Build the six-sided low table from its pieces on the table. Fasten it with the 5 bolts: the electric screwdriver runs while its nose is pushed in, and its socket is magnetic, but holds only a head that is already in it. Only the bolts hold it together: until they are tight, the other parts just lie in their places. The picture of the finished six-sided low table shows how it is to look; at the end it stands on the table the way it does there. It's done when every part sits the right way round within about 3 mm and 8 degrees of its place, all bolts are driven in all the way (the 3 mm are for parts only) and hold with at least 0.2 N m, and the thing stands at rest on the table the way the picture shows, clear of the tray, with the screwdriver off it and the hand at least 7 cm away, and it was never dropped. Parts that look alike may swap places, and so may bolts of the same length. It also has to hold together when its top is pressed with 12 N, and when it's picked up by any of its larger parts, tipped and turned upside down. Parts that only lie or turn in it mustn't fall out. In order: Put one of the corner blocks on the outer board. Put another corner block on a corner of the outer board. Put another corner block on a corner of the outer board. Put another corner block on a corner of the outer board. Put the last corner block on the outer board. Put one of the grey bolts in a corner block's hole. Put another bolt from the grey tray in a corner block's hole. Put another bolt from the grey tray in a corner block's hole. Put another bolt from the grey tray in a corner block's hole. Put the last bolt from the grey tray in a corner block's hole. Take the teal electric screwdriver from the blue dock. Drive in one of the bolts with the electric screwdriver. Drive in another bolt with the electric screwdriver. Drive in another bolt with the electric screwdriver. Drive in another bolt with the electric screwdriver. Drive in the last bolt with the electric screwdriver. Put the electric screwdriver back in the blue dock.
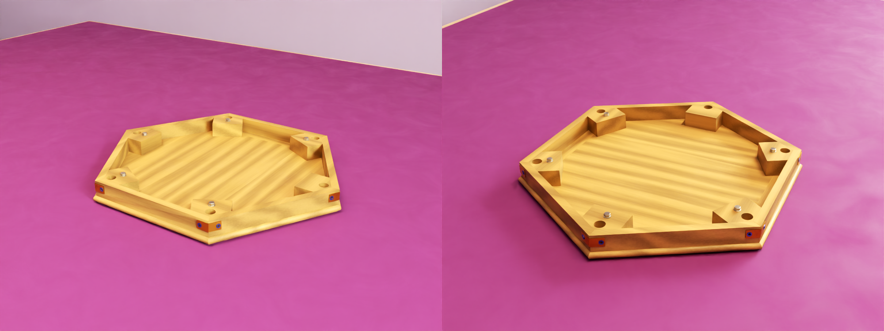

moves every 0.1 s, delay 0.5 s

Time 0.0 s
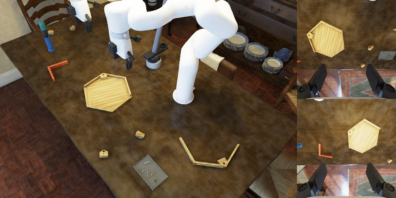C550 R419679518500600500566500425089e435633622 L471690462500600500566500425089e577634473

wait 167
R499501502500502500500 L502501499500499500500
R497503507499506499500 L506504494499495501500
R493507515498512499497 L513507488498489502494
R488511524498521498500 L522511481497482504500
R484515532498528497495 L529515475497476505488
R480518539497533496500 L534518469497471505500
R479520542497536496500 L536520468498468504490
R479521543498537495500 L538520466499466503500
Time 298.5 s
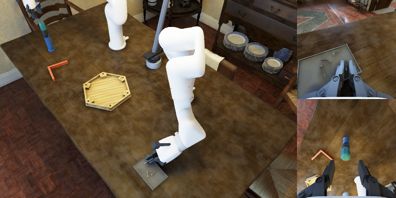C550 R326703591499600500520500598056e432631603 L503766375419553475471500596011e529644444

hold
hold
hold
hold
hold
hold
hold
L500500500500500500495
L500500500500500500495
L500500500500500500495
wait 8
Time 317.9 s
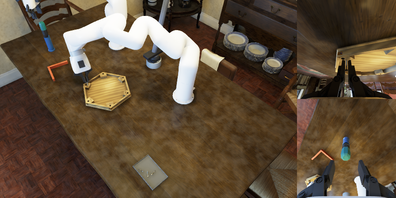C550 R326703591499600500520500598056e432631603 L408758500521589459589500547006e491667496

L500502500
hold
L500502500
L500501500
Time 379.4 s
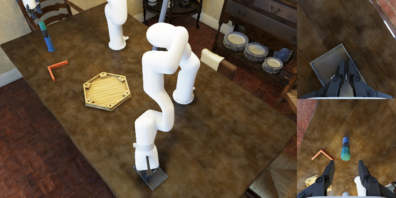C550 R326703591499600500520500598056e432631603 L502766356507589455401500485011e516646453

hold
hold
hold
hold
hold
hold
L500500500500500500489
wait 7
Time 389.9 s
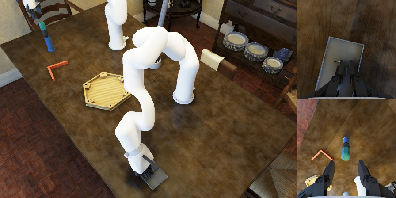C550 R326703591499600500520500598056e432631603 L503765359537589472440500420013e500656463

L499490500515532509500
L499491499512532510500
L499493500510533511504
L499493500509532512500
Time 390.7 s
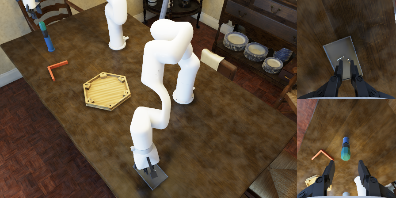C550 R326703591499600500520500598056e432631603 L502755359507599486403503476017e523642455

L499497500503533516504
L500499501502533516500
L499499501501533517500
L499500500501532517500
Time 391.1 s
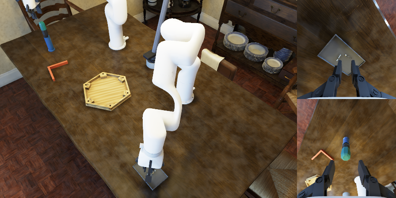C550 R326703591499600500520500598056e432631603 L502753360486599498403487522022e532640450

L500501500500531518503
L500502501499531519500
L501502501498530521500
L500504501498529522500
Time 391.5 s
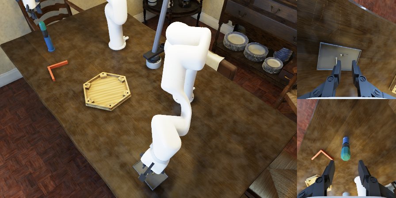C550 R326703591499600500520500598056e432631603 L502751360467594512430467564026e537642444

L500505500497528524503
L500505500496527525500
L501505500494525526500
L500506501492523528500
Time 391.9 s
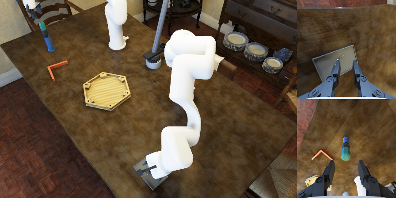C550 R326703591499600500520500598056e432631603 L502752360452583528475456587029e541647435

L501507500491520528500
L501507499489517529500
L500509499490513525500
L500512499493507516500e506519489
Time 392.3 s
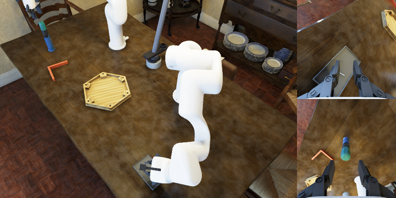C550 R326703591499600500520500598056e432631603 L502753360442569543520461590032e545654426

L500511500497503507500
L500505500499501502500
L501502500
hold
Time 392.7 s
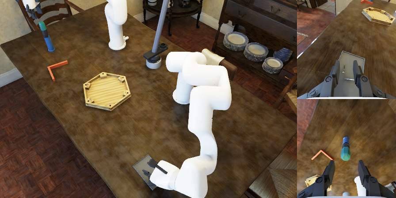C550 R326703591499600500520500598056e432631603 L502756360430549552557494582032e553668416

hold
hold
hold
hold
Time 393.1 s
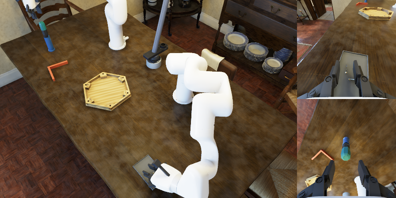C550 R326703591499600500520500598056e432631603 L502759360429546553560500580032e554671414

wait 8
L500501500500501500479
L500503499500502500500
L499505499500503500500
L499506500500503500500
L499505500500503500500
L500506500500503500500
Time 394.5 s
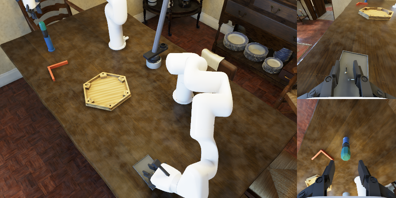C550 R326703591499600500520500598056e432631603 L502759360429546553560500580032e554671414

L500505499
L500505499500502500500
L501506500
L500506500
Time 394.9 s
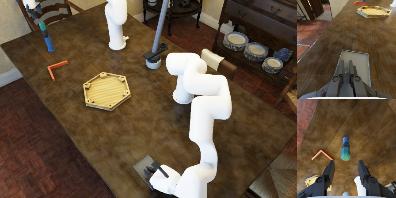C550 R326703591499600500520500598056e432631603 L502761360431546556563500578011e553674413

L500505500
L500504500
L500504500
L500504500
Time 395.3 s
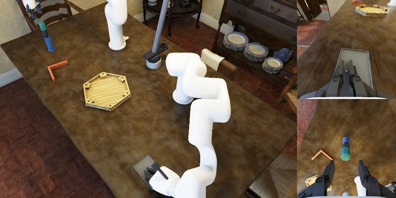C550 R326703591499600500520500598056e432631603 L502763360433546558565500576011e553677412

L500500500
hold
hold
hold
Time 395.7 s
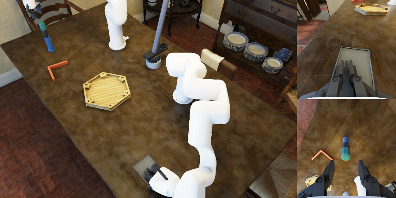C550 R326703591499600500520500598056e432631603 L502766360433546558565500576011e553678411

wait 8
L500500500500500500489
hold
hold
hold
hold
hold
hold
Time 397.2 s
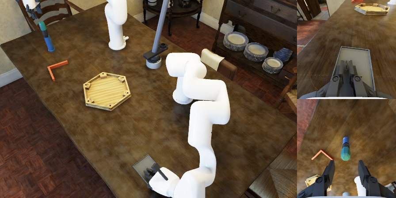C550 R326703591499600500520500598056e432631603 L502766360433546558565500576010e553678411

hold
hold
hold
hold
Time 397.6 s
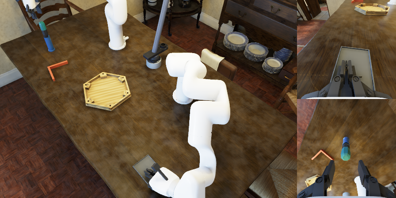C550 R326703591499600500520500598056e432631603 L502766360433546558565500576006e553678411

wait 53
L500499500
L500491500
L499482502501500499500
L494476509504498494500
L488477521509497487500
L481479533514494479500
R500500500 L479484540517492472500
L476489545517491470500
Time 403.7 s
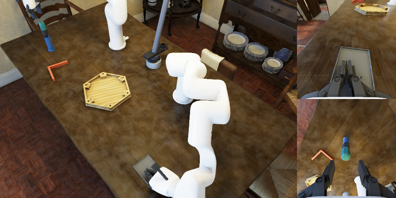C550 R326703591499600500520500598056e432631603 L502763360433546558565500576006e553676412

L476490546515490469500
L475489546513489468500
L475491545511488467500
L474492546510486467500
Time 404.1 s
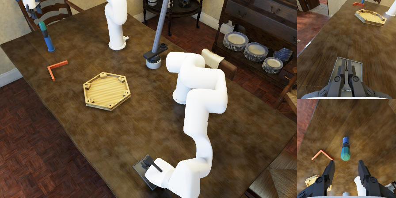C550 R326703591499600500520500598056e432631603 L496754370440551561557474578006e546662420

L474493546507485467500
L474494546505484468500
L474495545503484469500
L475496546501483470500
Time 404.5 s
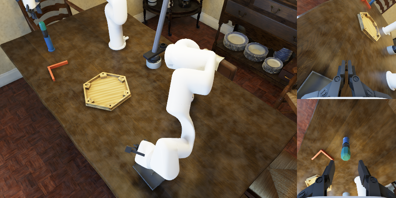C550 R326703591499600500520500598056e432631603 L486750389455561565524438575006e537649433

L474497547499482470500
L473499546497481471500
L475501545496480473500
L475501544494480476500
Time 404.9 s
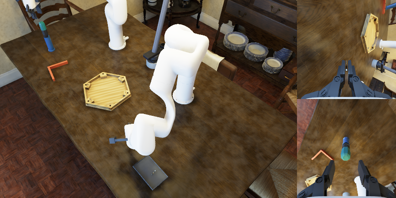C550 R326703591499600500520500598056e432631603 L474747408472572564476430567006e533641447

L474501545492479477500
L476502544490479478500
L476503542490479481500
L477507539490481484500
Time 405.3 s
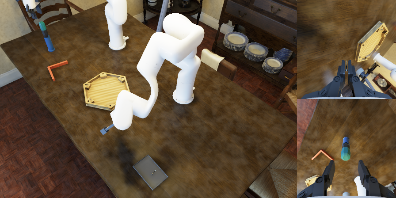C550 R326703591499600500520500598056e432631603 L463747427488581557433451556006e531637458

L482512531492484488500
L489516521495490493500
L496517508
L500511500
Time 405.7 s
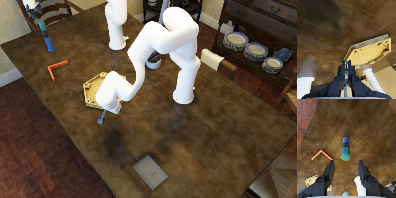C550 R326703591499600500520500598056e432631603 L454747443499588548409479537006e529636465

R500500500 L500504500
hold
hold
hold
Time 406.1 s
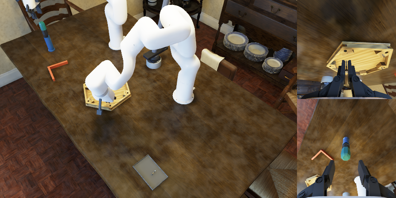C550 R326703591499600500520500598056e432631603 L446752457507592537401500517006e524637468

hold
hold
hold
hold
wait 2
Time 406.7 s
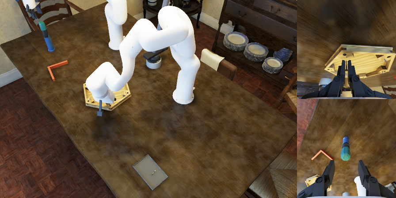C550 R326703591499600500520500598056e432631603 L446754457506592538401500517006e524637468

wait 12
L500501500
L500503500
L500504500
L499504499
L499504499
L500504500
L500503500
L500502500
L500502500
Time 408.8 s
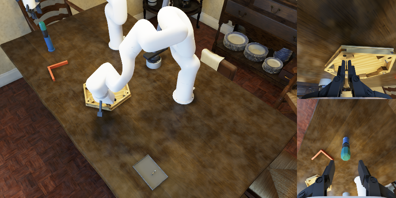C550 R326703591499600500520500598056e432631603 L446756457506592538401500517006e523638467

hold
L501502500
hold
L500502500
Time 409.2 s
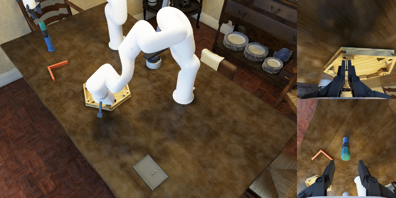C550 R326703591499600500520500598056e432631603 L446757457506592538401500517006e522638467

hold
hold
hold
L500500500
L500501500
